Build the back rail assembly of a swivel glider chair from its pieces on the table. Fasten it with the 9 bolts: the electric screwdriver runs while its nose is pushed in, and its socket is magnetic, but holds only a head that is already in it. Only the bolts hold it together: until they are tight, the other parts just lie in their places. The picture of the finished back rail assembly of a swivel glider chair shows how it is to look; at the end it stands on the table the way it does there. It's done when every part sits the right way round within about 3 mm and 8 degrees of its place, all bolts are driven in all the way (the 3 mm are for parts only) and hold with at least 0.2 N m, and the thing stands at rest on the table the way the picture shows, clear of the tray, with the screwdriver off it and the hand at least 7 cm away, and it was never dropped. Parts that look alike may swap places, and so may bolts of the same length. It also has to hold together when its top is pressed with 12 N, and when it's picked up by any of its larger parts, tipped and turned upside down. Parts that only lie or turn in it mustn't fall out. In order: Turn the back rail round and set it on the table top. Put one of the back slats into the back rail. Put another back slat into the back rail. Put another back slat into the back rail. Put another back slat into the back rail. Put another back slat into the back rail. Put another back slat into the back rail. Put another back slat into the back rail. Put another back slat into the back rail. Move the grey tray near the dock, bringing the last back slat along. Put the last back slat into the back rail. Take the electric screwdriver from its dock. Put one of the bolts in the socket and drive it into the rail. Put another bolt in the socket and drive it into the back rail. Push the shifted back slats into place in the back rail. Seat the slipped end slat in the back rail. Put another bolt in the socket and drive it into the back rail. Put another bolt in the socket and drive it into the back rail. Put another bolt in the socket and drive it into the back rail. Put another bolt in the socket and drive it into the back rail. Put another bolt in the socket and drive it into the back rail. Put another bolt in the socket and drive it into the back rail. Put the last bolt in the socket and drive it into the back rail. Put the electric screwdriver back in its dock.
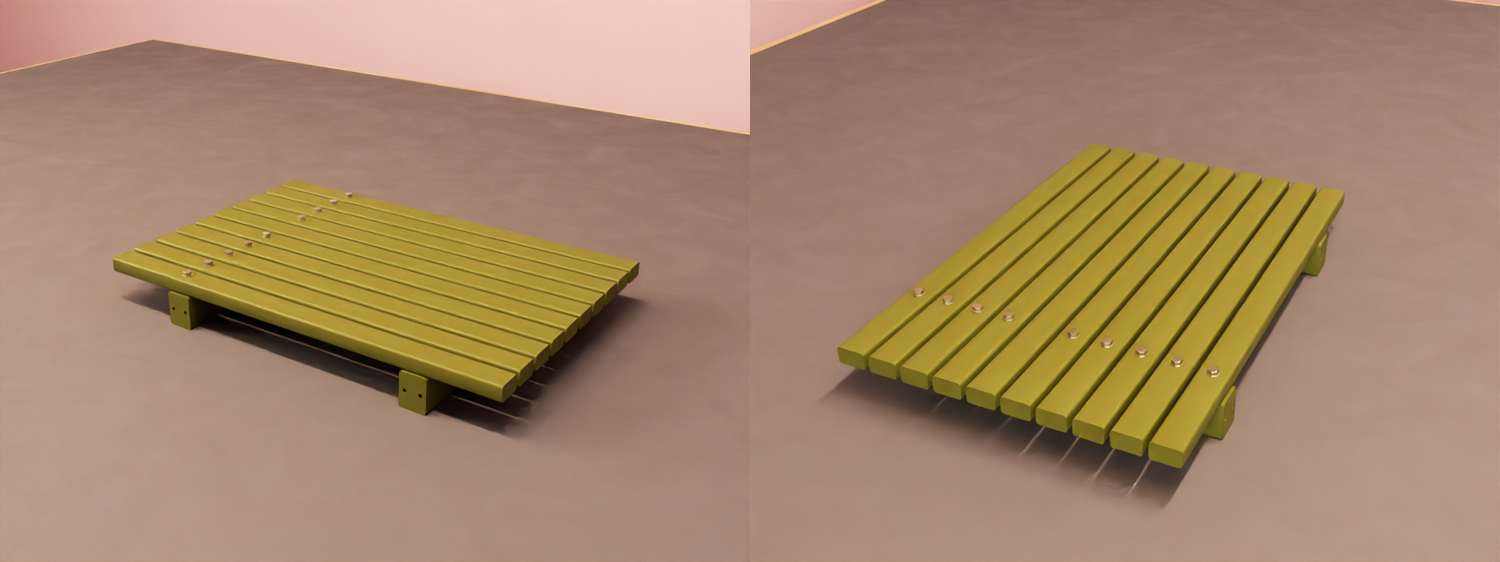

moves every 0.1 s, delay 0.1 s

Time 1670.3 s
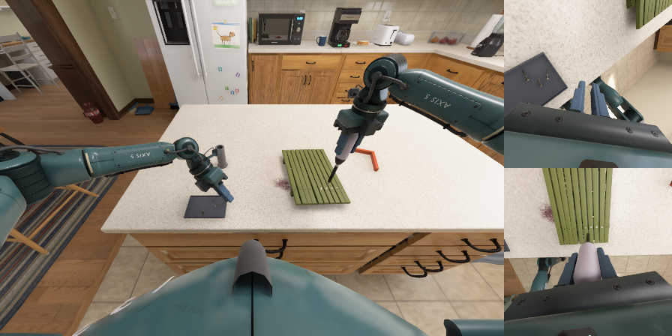C545 R576585352499600501599501516033e616542289 L480623333546587480575450456012e399553298 E500545

R536507506500510500500 L468514495496469526504e497476502
R530508504500508500500e508500491 L468515496499468525500
R518510502500505499500 L468517497501467523500e500486501
R507508502501502499500 L471517498503468520500
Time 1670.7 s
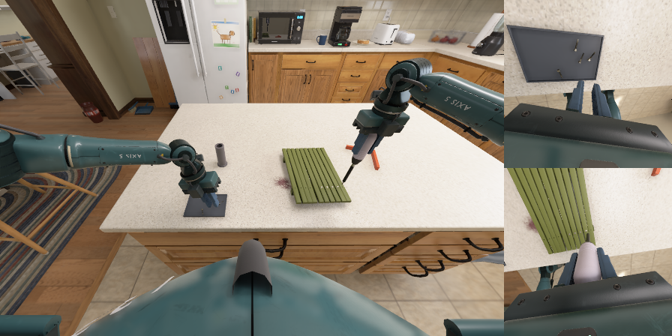C545 R588587354499600501600501504033e619542285 L468627331521597490597478494016e398544298 E500545

L474518497504470517497
L480511499504477513500
L490506499502488507500
hold
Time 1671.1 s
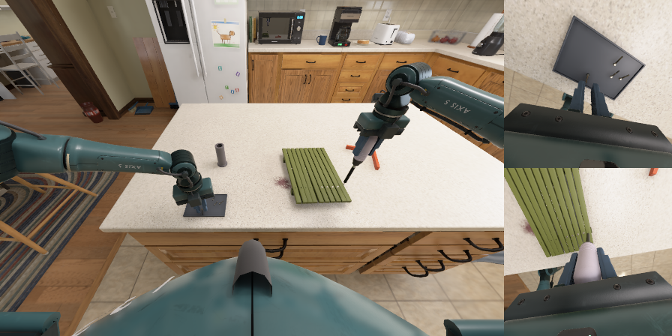C545 R589588354500600501600500504033e619542285 L458633330501600500595499531013e399541299 E500545

hold
hold
hold
hold
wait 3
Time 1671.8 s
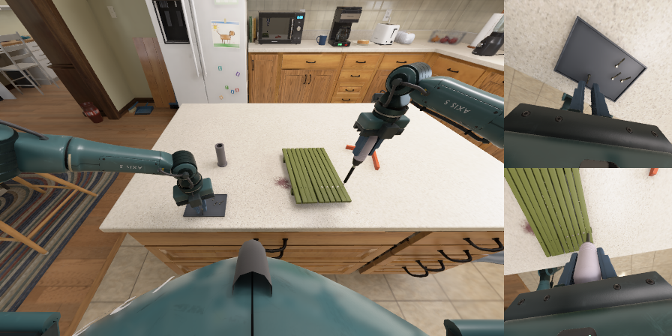C545 R589588354500600501600500504033e619542285 L458633330500600500595500531013e399541299 E500545

hold
hold
hold
hold
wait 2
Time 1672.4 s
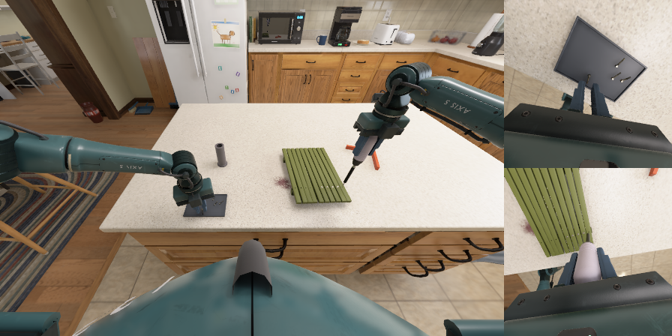C545 R589588354500600501600500504033e619542285 L458633330500600500595500531013e399541299 E500545

hold
hold
hold
hold
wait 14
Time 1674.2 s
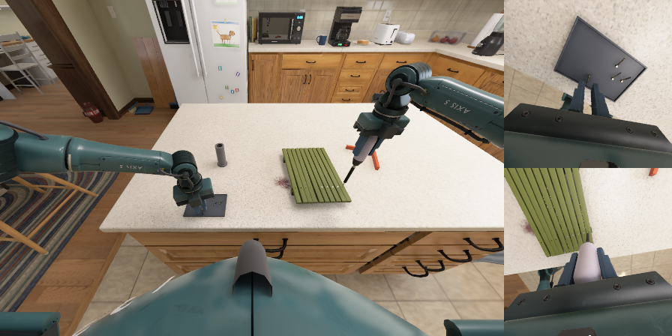C545 R589588354500600501600500504033e619542285 L458633330500600500595500531013e399541299 E500545

hold
hold
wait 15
R501500500
R502502500
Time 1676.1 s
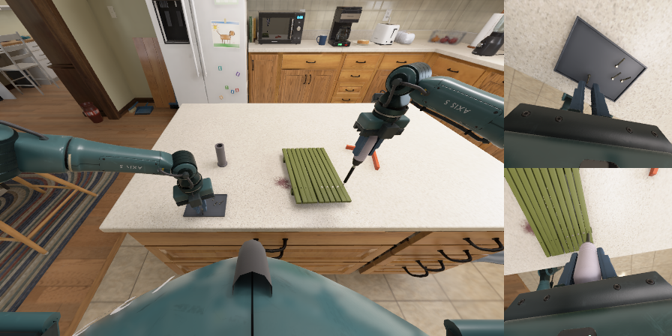C545 R589588354500600501600500504033e619542285 L458633330500600500595500531013e399541299 E500545

R503504500500501501500
R502504500
R501503500
R500502500
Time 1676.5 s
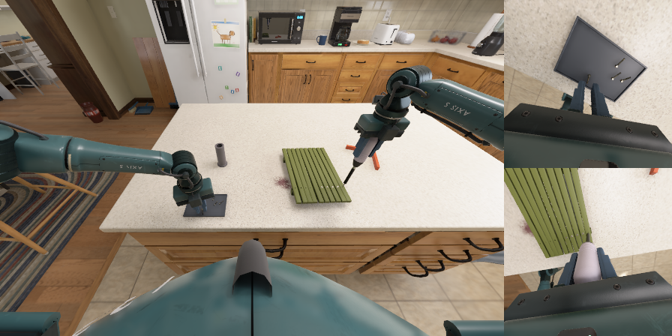C545 R590590354499600501600501503033e620543285 L458633330500600500595500531013e399541299 E500545

hold
R500499500
hold
hold
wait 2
